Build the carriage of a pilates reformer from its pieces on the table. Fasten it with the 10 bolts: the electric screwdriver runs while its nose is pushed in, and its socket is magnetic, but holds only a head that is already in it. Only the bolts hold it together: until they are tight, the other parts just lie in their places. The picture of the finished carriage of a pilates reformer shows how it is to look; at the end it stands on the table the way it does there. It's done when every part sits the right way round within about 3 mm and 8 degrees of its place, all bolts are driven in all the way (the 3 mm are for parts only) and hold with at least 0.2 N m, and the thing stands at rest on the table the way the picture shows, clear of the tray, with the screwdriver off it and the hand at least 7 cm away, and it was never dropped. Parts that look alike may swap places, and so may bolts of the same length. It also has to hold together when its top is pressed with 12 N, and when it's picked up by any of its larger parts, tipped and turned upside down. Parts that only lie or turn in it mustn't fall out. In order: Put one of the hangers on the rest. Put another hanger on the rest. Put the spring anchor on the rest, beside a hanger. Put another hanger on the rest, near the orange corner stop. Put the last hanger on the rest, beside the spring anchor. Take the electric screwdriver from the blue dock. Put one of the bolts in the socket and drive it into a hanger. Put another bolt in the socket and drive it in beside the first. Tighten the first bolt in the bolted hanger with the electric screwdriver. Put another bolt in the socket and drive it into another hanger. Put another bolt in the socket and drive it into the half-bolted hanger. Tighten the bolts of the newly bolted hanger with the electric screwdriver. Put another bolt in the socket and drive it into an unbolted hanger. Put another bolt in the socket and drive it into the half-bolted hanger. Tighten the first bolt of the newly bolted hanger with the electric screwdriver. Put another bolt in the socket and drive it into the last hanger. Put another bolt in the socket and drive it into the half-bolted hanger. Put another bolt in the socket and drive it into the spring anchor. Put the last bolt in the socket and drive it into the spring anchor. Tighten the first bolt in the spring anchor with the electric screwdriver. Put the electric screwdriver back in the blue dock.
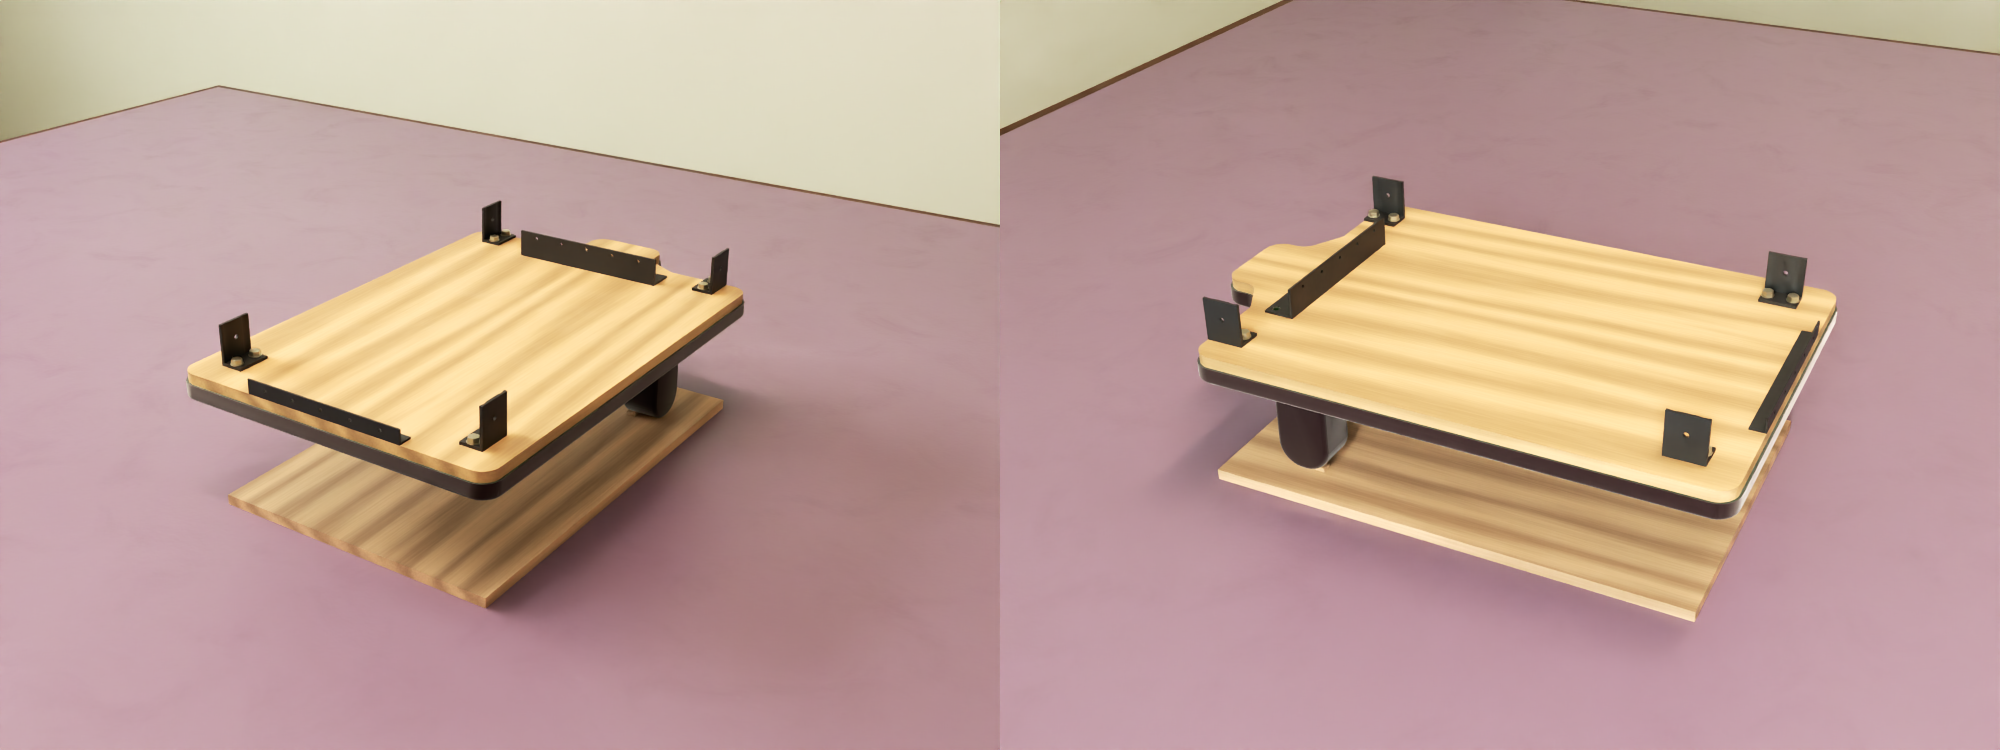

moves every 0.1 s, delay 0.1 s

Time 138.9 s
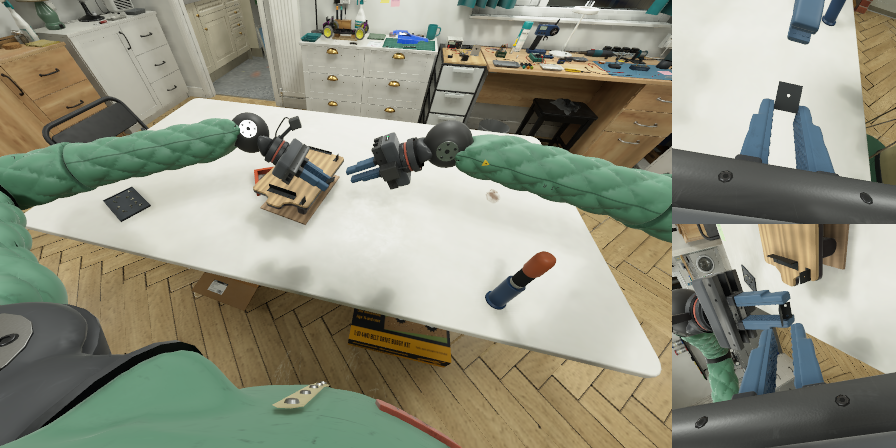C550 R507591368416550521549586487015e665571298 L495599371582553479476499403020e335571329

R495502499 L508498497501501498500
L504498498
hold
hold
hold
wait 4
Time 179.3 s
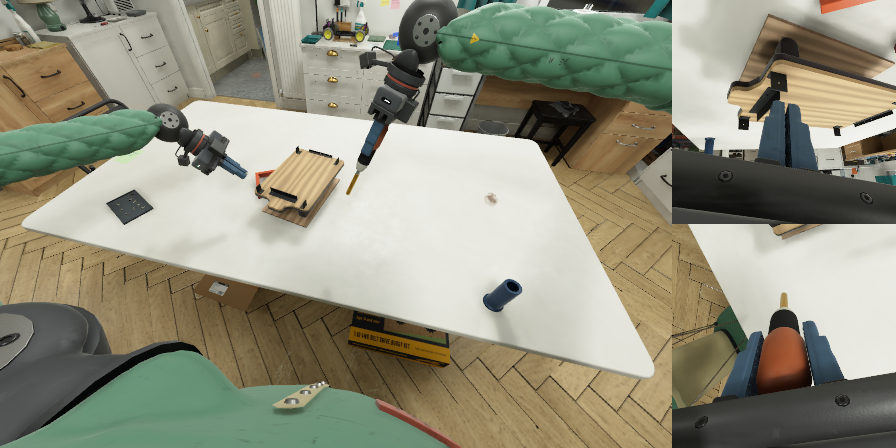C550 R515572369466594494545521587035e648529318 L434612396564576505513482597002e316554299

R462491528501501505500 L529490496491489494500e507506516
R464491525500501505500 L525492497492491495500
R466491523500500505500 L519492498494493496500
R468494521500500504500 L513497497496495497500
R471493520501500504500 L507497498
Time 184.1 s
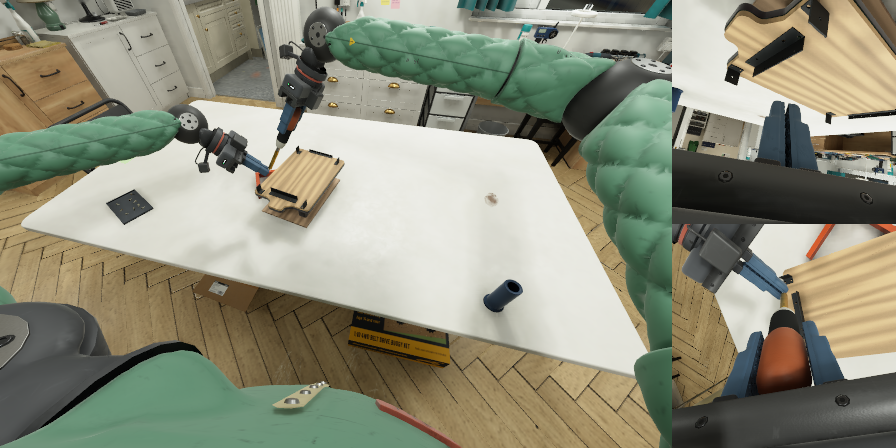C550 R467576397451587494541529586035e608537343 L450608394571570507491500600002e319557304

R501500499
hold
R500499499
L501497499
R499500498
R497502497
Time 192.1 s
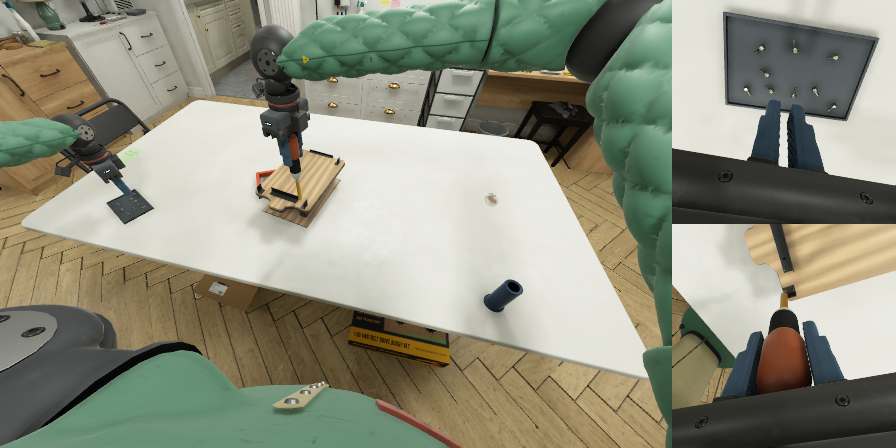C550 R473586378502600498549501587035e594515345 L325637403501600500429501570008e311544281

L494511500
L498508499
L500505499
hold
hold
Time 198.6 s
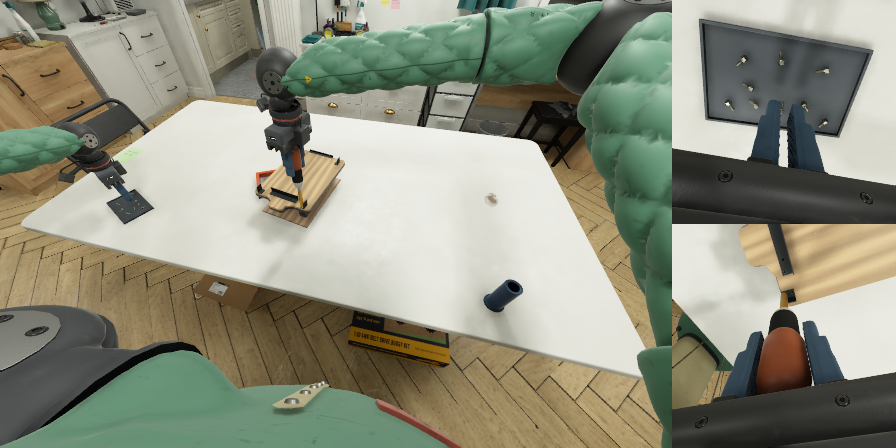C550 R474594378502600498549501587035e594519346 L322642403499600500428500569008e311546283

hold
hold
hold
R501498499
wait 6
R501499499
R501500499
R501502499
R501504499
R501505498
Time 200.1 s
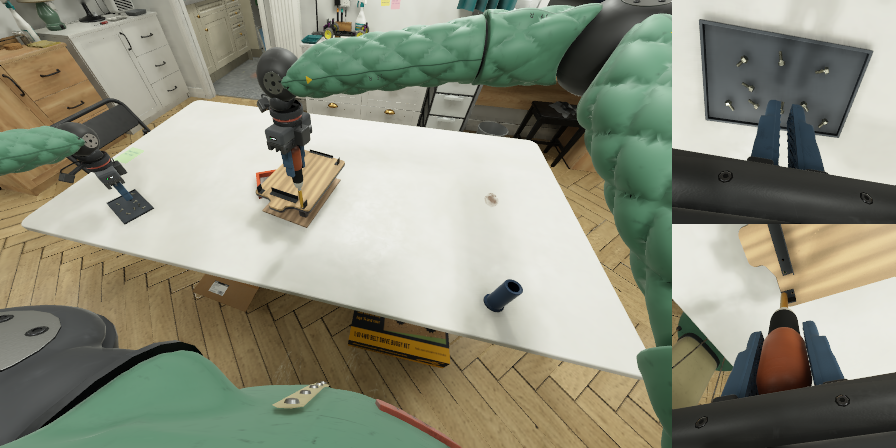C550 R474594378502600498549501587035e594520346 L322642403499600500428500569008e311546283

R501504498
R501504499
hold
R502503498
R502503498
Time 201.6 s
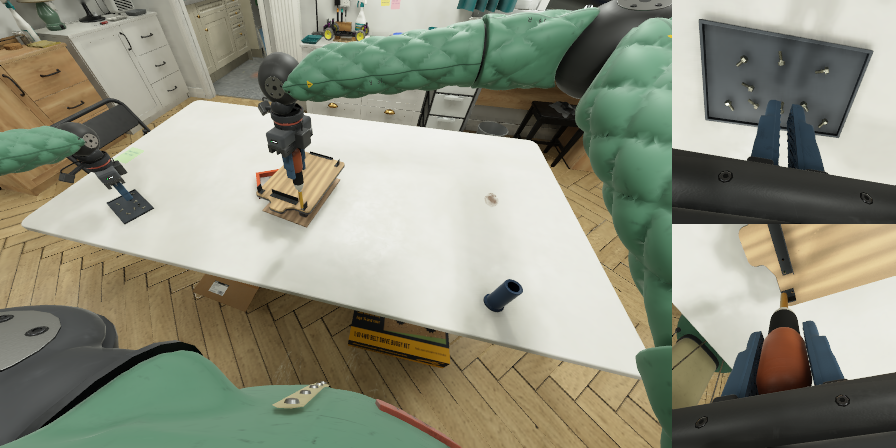C550 R474596379502600498549501587035e594521346 L322642404499600500428500569008e311546283

hold
hold
hold
hold
R501502498
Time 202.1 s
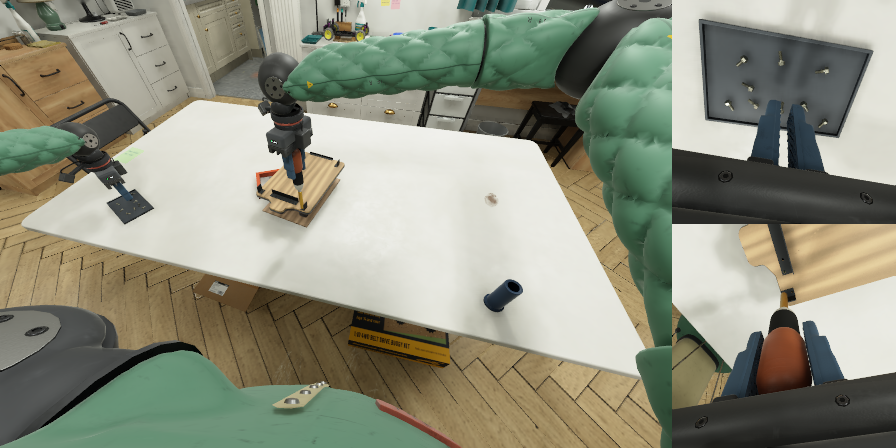C550 R474596379502600498549501587035e594521346 L322642404499600500428500569008e311546283

hold
hold
hold
hold
hold
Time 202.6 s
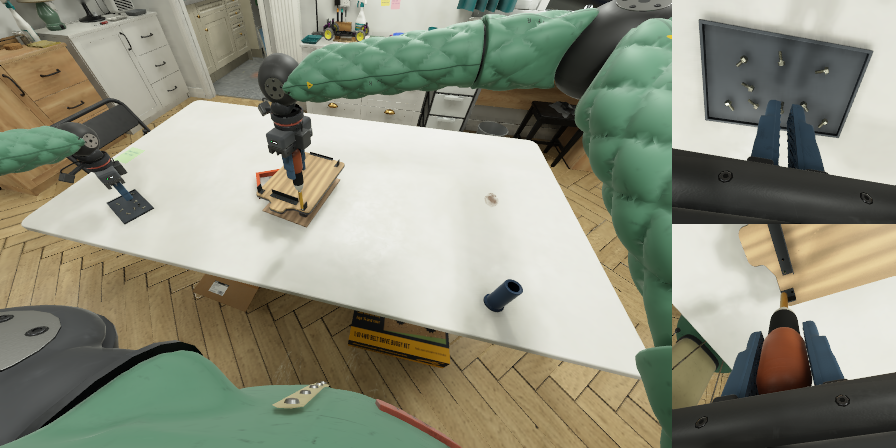C550 R474596379502600498549501587035e594521346 L322642404499600500428500569008e311546283

hold
R501502498
hold
hold
R501500498
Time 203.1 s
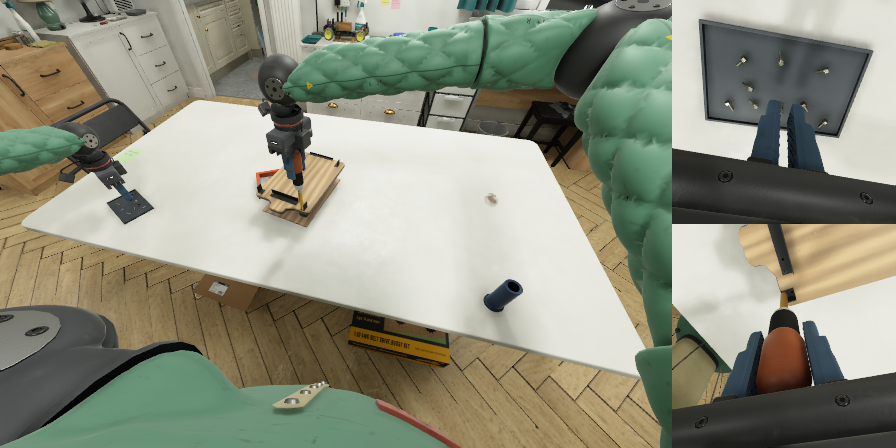C550 R474597379502600498549501587035e594521346 L322642404499600500428500569008e311546283

R501498498
R501495498
R501494498
R501494498
hold
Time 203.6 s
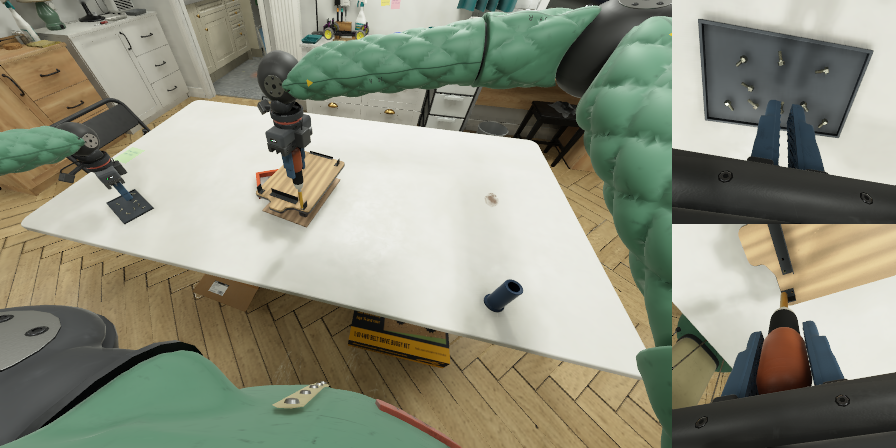C550 R474595378502600498549501587035e594520346 L322642403499600500428500569008e311546283

hold
hold
hold
hold
hold
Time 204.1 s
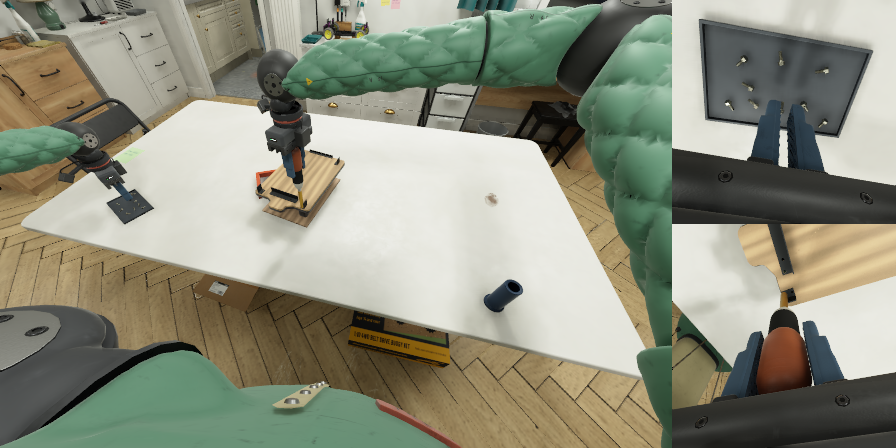C550 R474595378502600498549500587035e594520346 L322642403499600500428500569008e311546283

hold
hold
hold
hold
hold
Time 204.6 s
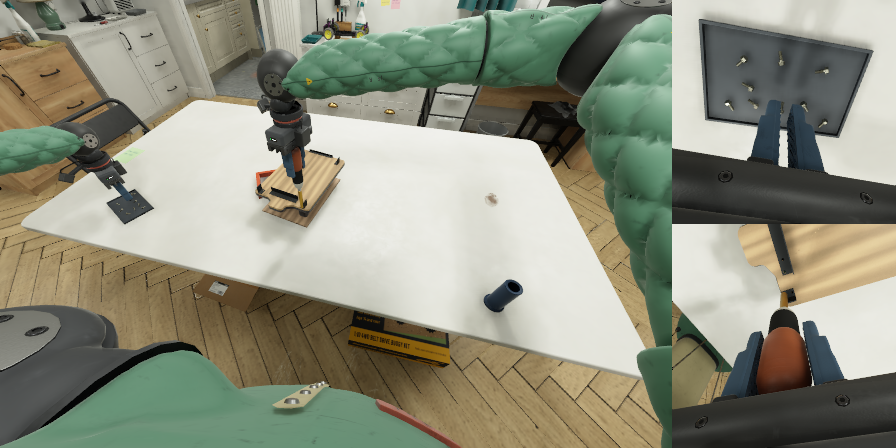C550 R474595378502600498549500587035e594520346 L322642403499600500428500569008e311546283

hold
hold
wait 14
L501499498
R501497499 L501505498
R501496499 L501509498500501500500
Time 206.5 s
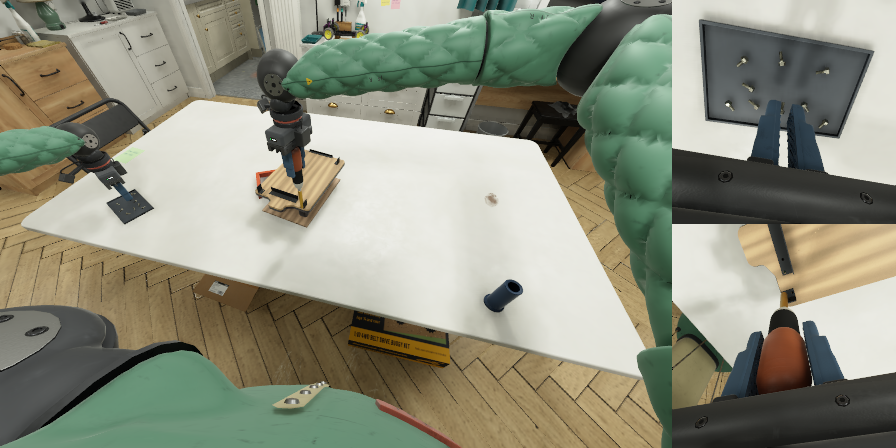C550 R474595378502600498549500587035e594520346 L322643403499600500428500569008e311546283

R500495499500499500500 L501509499
R500495499500498500500 L501506499
R501495499500499500500 L500505498
R501496499500501500500 L500503498
R501495499
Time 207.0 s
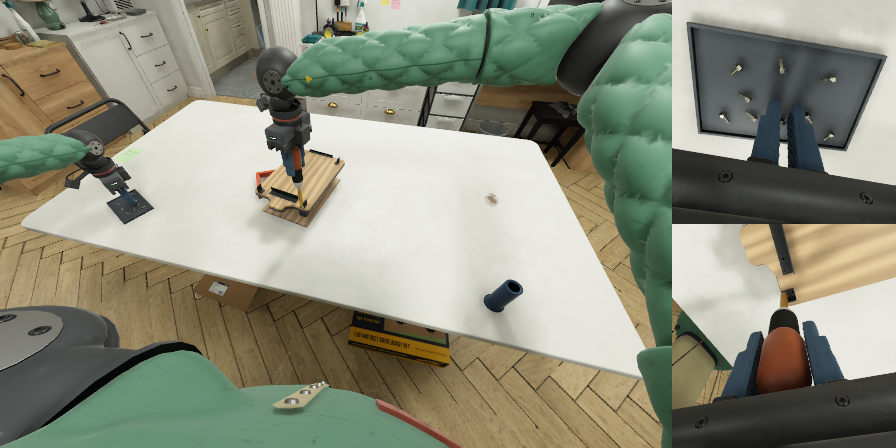C550 R474594378502600498548501588035e594520346 L322648403499600500428500570008e312547284

R501494499 L501499499
R501495499501499500500
hold
hold
L500498499500500501491
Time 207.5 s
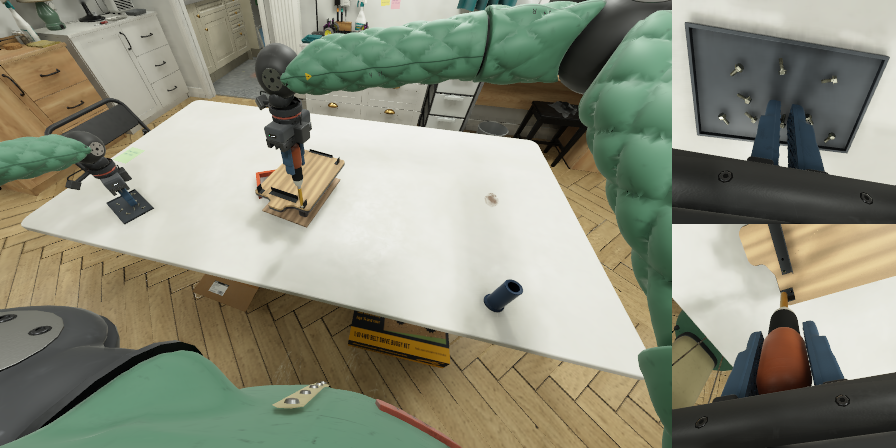C550 R474593379502600499548500588035e594519345 L322648403499600500428500570008e312547284

hold
hold
hold
hold
hold
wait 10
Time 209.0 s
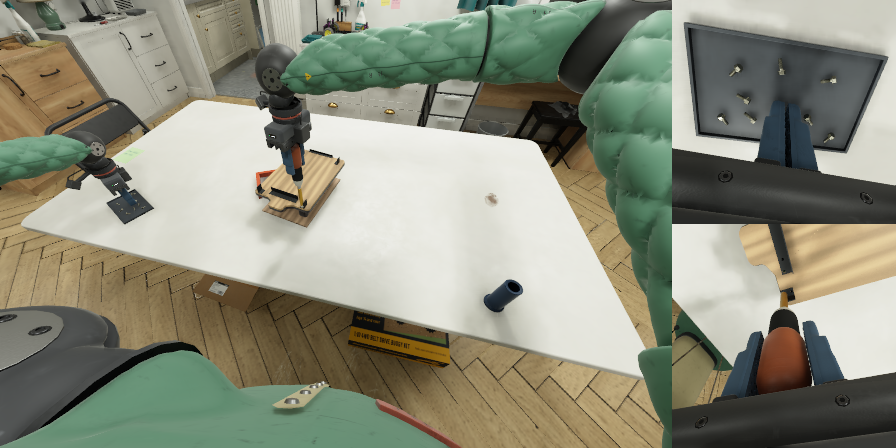C550 R474593379502600499548500588035e594519345 L322648403499600499428499570002e312547284

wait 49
L501497499
L501494498
L503490498
L508485498501501498500
L516482498501503497500
L528480498501505495500
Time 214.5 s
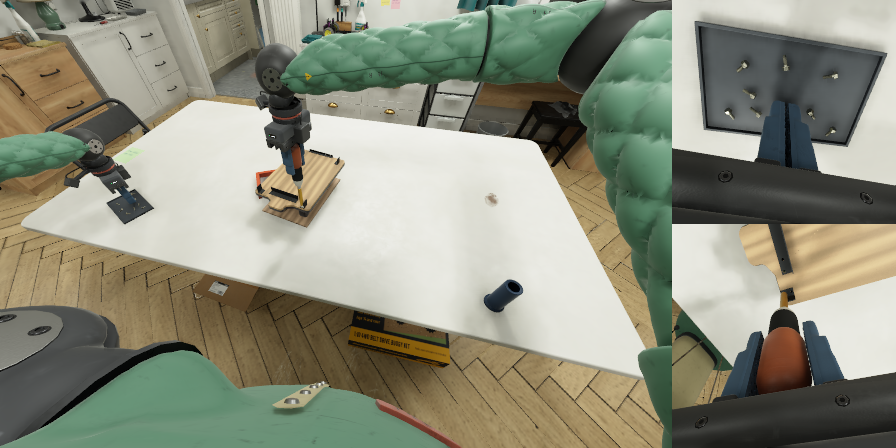C550 R474593378502600499548500588035e594519345 L324645403500600500429500570002e311546283

L540481498501506493500
L549482497501507491500
L554483497502508490500
L556483497502508490500
L556484496503509490500
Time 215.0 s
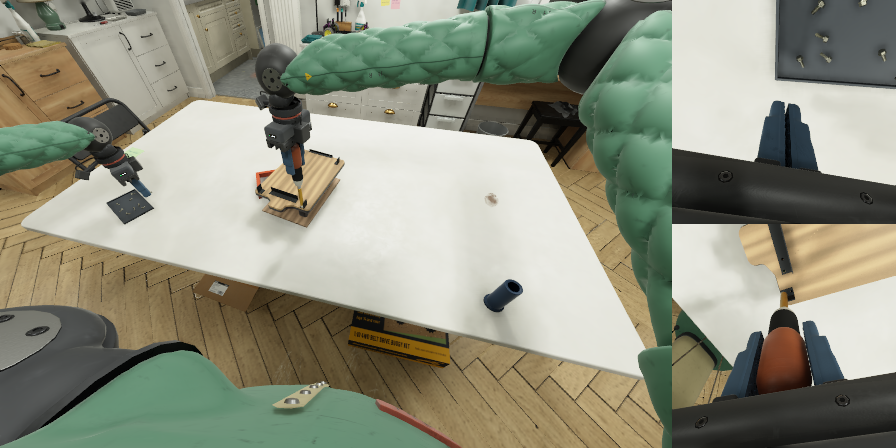C550 R474593379502600499548500588035e594519345 L345636402513599502438507578002e311544282

L555484496503509489500
L555484495503508489500
L556483496504508490500
L558483496504508490500
L557483496504508490500
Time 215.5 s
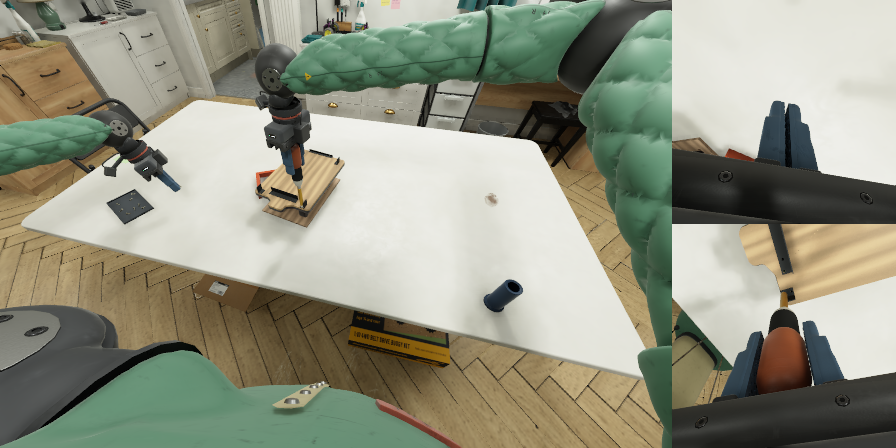C550 R474593379502600499548500588035e594519345 L375628400531595504453512587002e311545283

L555483496504508490500
R501494499 L555482496505508490500
R501489499 L555482496505508490500
R501482500500500502500 L555483495506507490500
R501476503499500504500 L554484494506507490500
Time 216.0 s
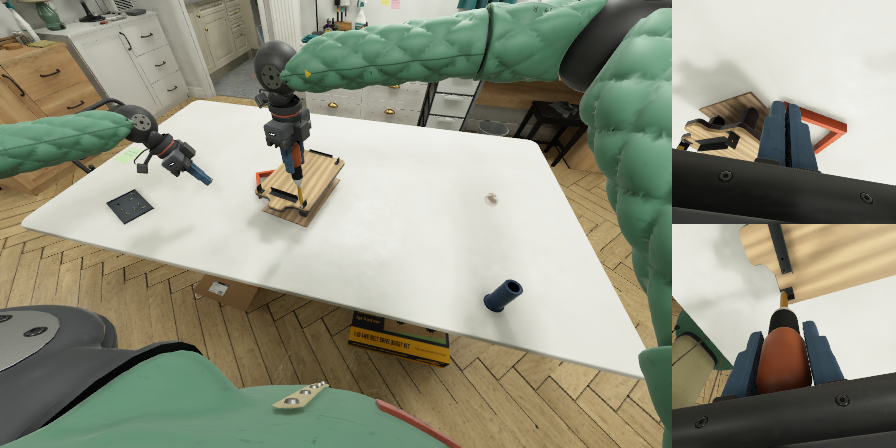C550 R474592379502600499548500588035e594518345 L401621398546589505467512594002e313549289

R503469510499501510500 L552485495506507491500
R503465518499501515500 L549487496505506491500
R505464524498501521500 L547488497505506492500e508513521
R504466526498501524500 L542488498505505493500
R503473524498501523500 L537488498504504494500
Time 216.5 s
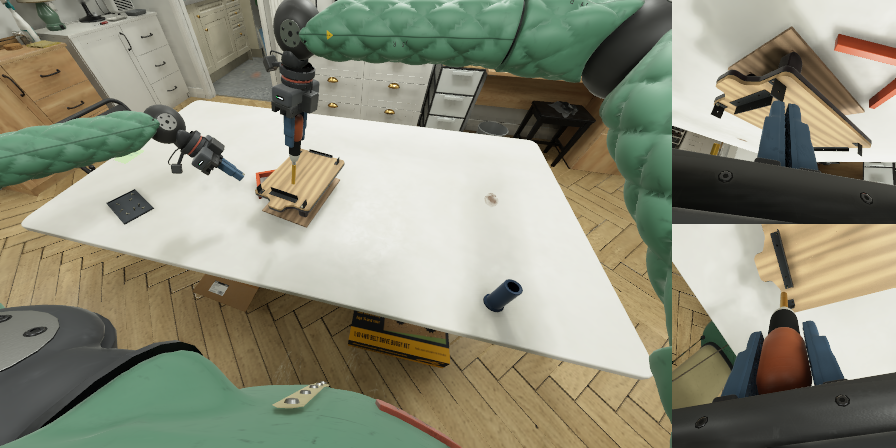C550 R474578385485599497548510587035e605521343 L429614396561579506481507598002e316555297

R500479520499500520500 L533490497504504494500
R497491513499500514500 L528490497504503494500
R494501507499501509500 L524491496503502495500
R492509501 L517493497502502497500
R492512499 L512494498502502498500
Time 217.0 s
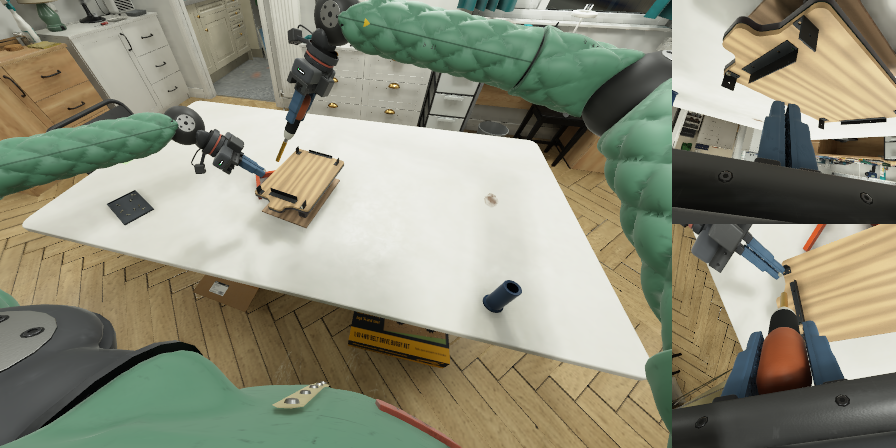C550 R473570396451587494542529586035e613535341 L447610395570571507489501599002e318559303

R494510497 L506496498
R496506497
hold
R500499498
hold
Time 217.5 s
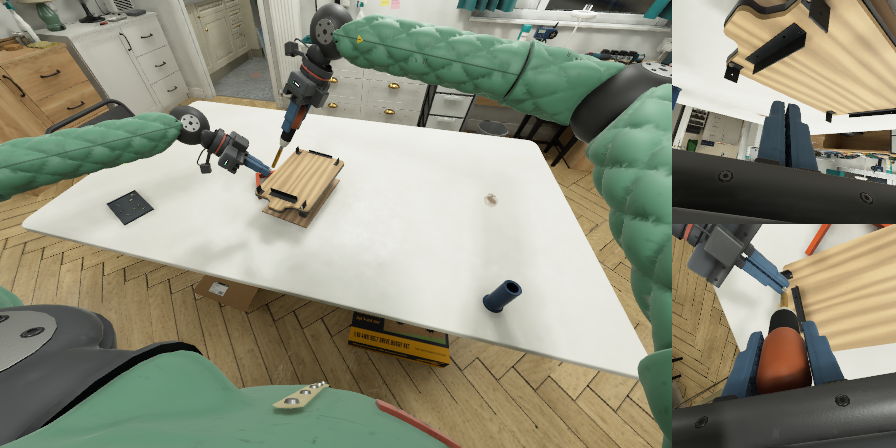C550 R470575396451587495542529586035e611538342 L451609395572569507490499600002e319561304

hold
R501498499
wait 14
R498499501
R495500503
R496502502
R498502499 L500498499
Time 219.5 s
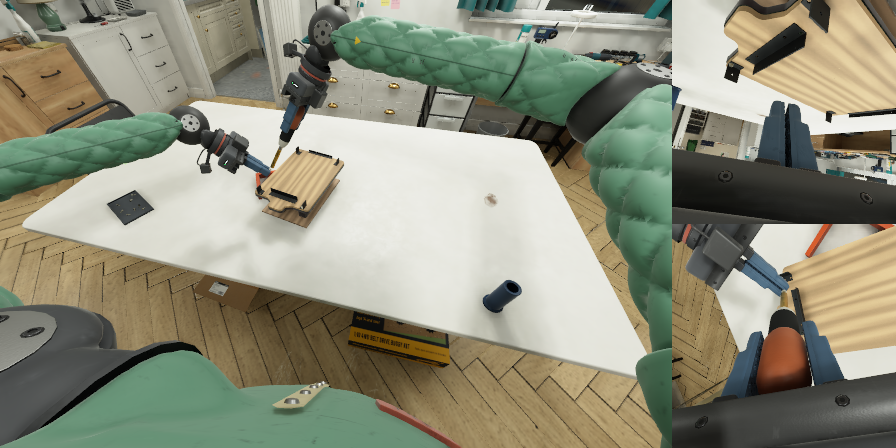C550 R470575396451587494542529586035e609539343 L451608395572570507490499600002e319561304

R499501498 L501497499
R499500497
R499499498
hold
hold
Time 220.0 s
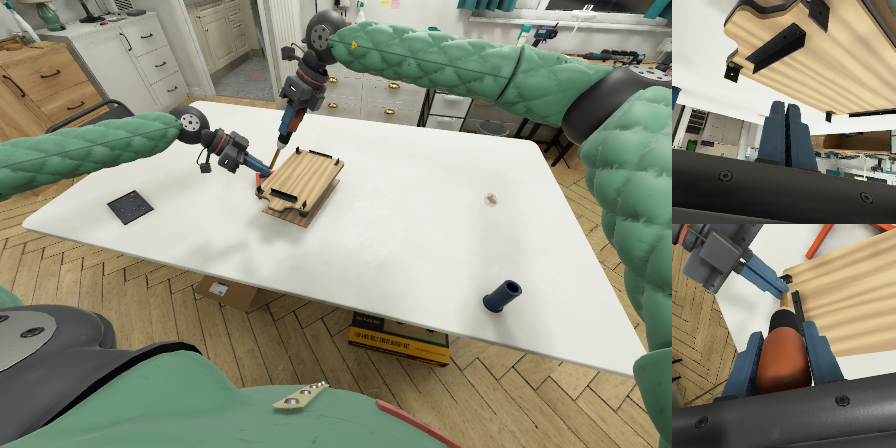C550 R468577397451587495542529586035e609540343 L451608395571570507490500600002e319561304

R500499498
R501499498
R502500498
R501500499
R500499500
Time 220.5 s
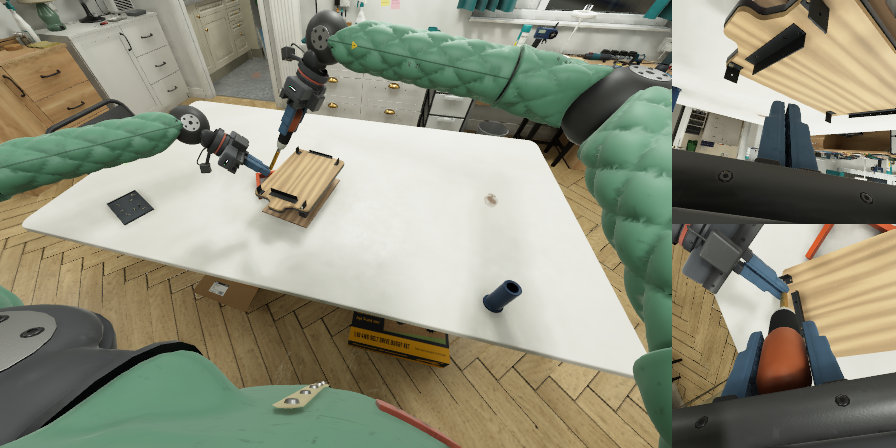C550 R468577397450587495542529586035e609540343 L451609395571570507490500600002e319561304

hold
R499499498501500500500
R498501497
R497503498
R497503498
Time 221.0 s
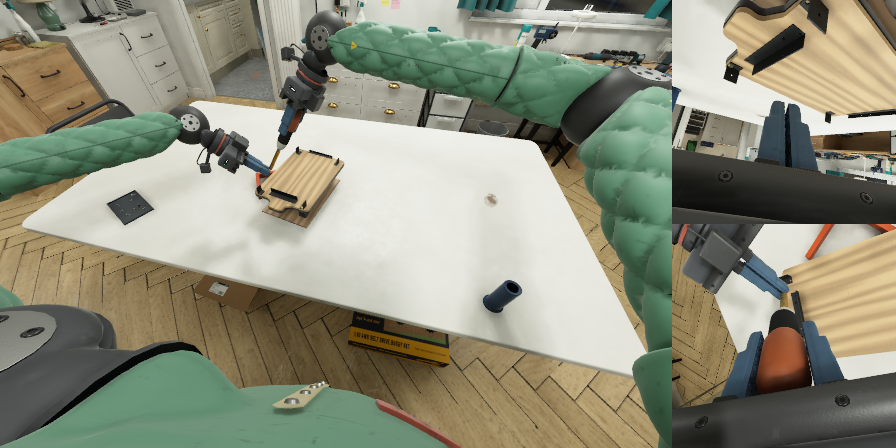C550 R468578397451587495542529586035e609540343 L450609395571570507490500600002e319561304

hold
R499501498
hold
R501498498e495502502
R502496498
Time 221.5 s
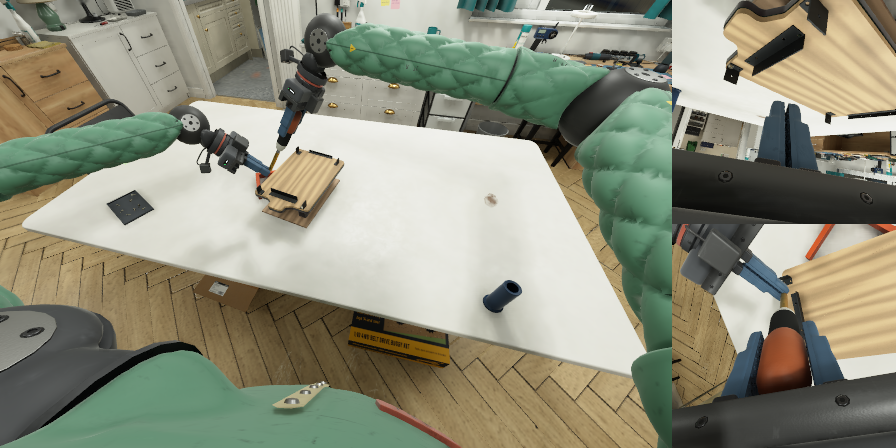C550 R467579397451587495542529586035e608540343 L450609395571570507490500600002e319561304

hold
R501498498
hold
hold
hold
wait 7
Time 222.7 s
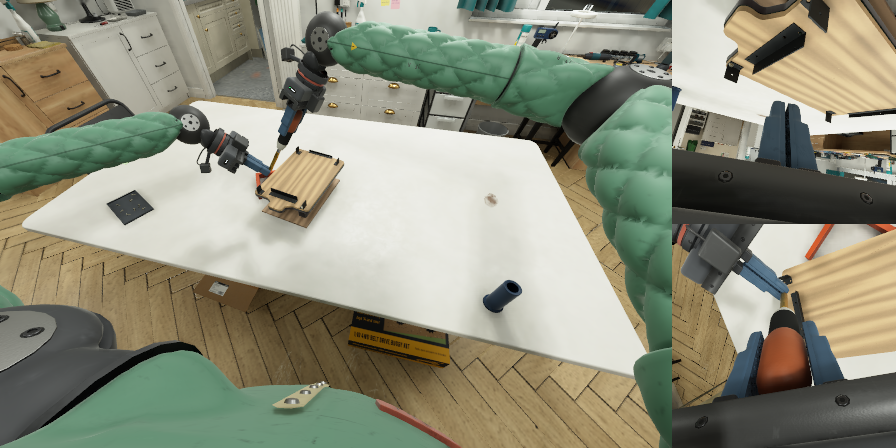C550 R468578397451587495542529586035e609539343 L451608395571570507490499600001e319561304

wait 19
L501499499500500500514
L501499499500500500508
hold
hold
hold
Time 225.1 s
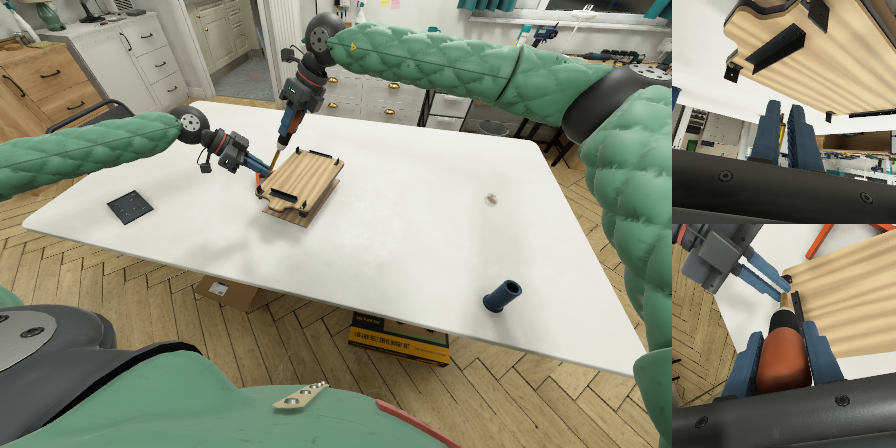C550 R468578396451587495542529586035e609539343 L451609395571570507490500600009e319561304

R502495499 L498497498
R504493498 L493496498501500501500
R506492495500500496500 L484498499503502502500
R508494490501500491500 L474500499504505504500
R508499483502499484500 L463503501507508506500
R509506477502499478500 L455506503510511508500
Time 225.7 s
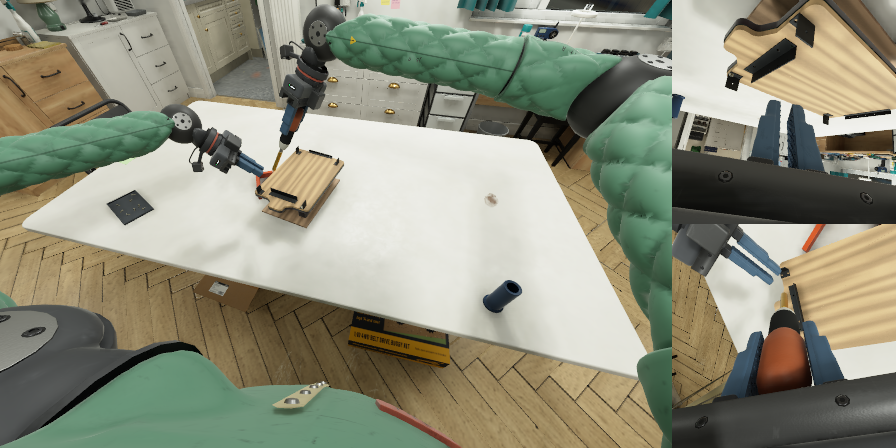C550 R470576395456590495544526586035e608535343 L444609395569572507494496600008e317558300

R509511474502500475500 L448509503511514510500
R509513476502500475500 L446511503511516511500
R507514480502500480500 L446512504511516512500
R505513486501500487500 L446512506511517512500
R504510492500500494500e485497503 L446512506510517512500
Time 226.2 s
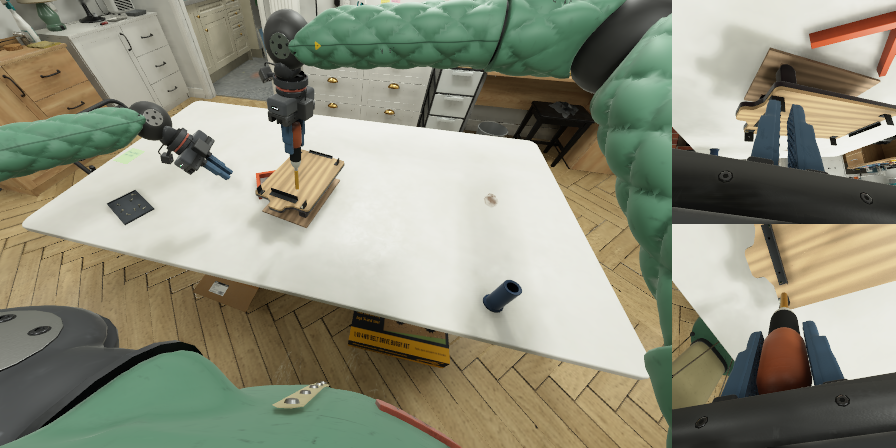C550 R474583384496600498549504587035e597518344 L417614397558581506522478595008e314551291

R503506496 L447512506510518512500
R501502498501500499500 L448512506509518511500
L446513506508518511500
L447512505507518511500
L446511504507519512500
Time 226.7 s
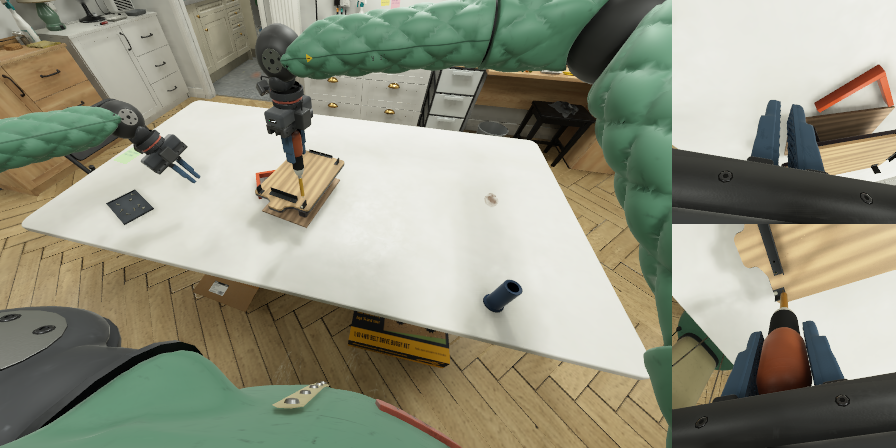C550 R475587382502600499549500587035e594515344 L388621402542591504556471577008e312546286

L445510505507519512500e500507502
L445510505506519511500
L446509505504519511500
L448508505504519511500
L451509504503519510500
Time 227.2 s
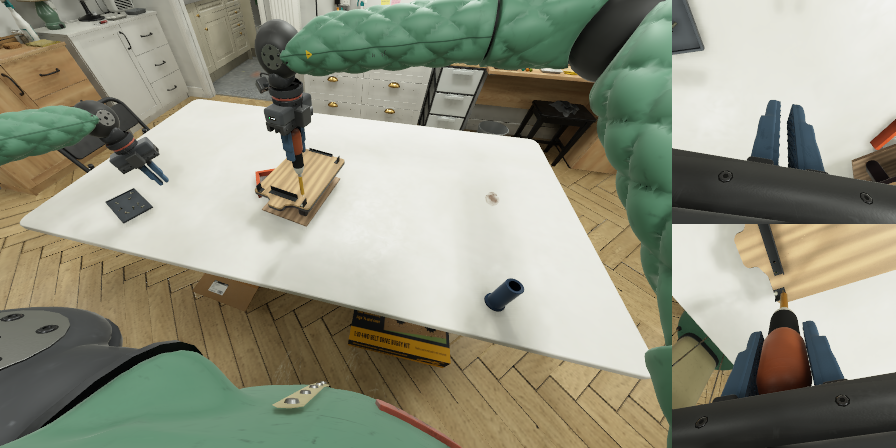C550 R475585382502600499549500587035e594515344 L358626405524597502584478549008e312545284

L454510503502517509500
L457508503502516509500
L462506503502515508500
L466504504501513507500
L469505504500511506500
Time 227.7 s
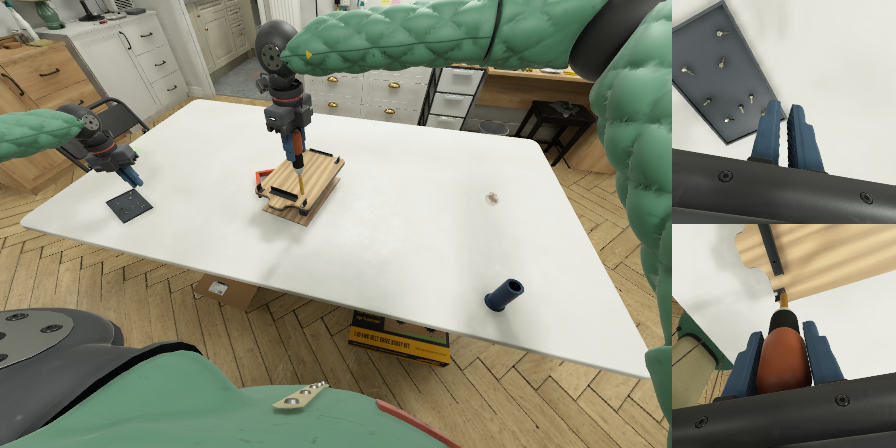C550 R475585382502600499549500587035e595515344 L333632407509600501598491519008e312545285

R501498499 L473507503500510506500
L478509502501509505500
L485511501501506504500
L492512500500503502500
L496510499
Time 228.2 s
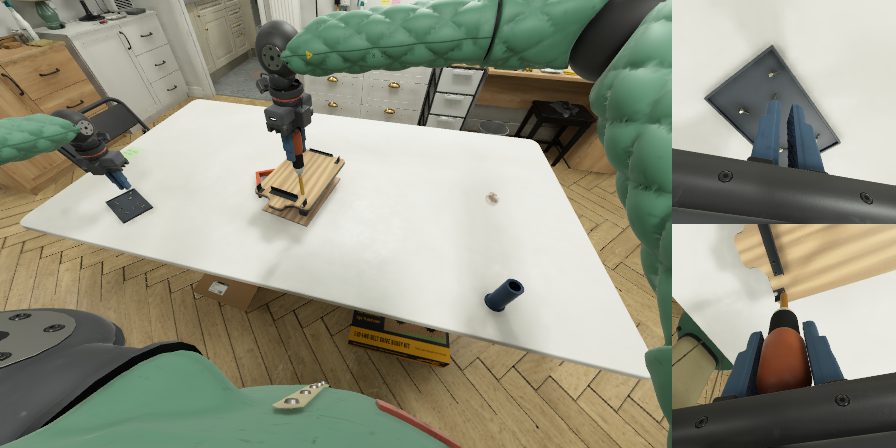C550 R475585382502600499549500587035e595515344 L320636409501600500600499502008e312547287

L499507499
L500503499
hold
L500497498
hold
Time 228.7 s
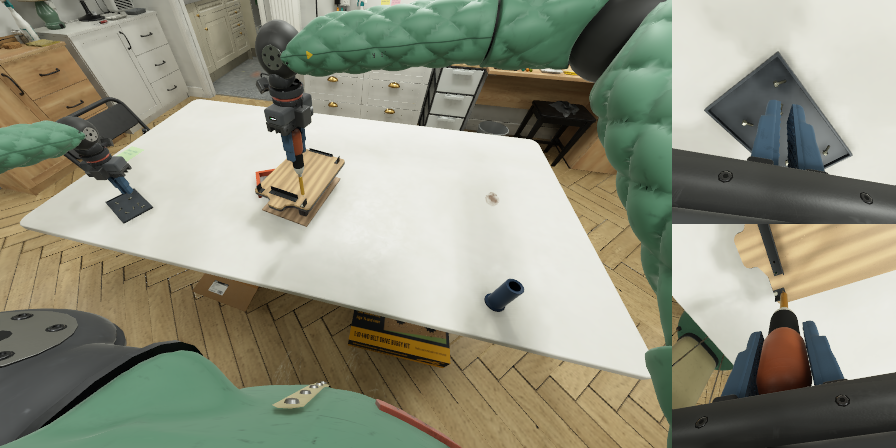C550 R475585382502600499549500587035e595515344 L319641410500600500600500501008e313549288

hold
hold
hold
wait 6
R501501498
R502506497
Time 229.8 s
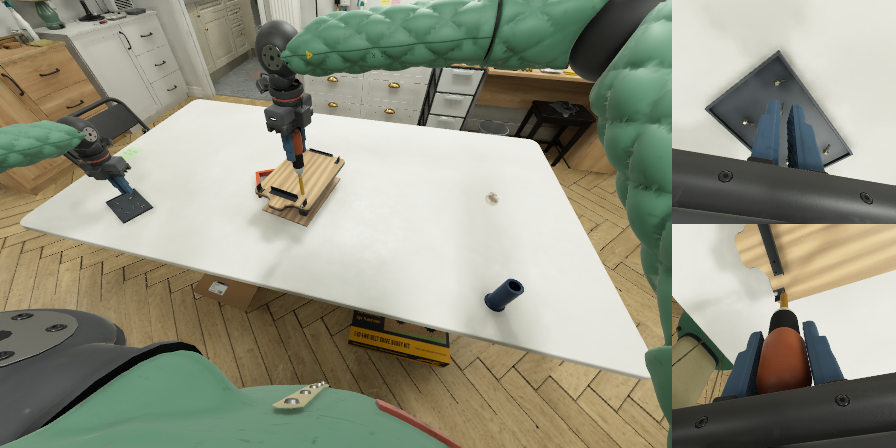C550 R475585382502600499549500587035e595515344 L319641410500600500600500501008e313549288

R502509498
R501509499
R501507498
R501505498
R501502498
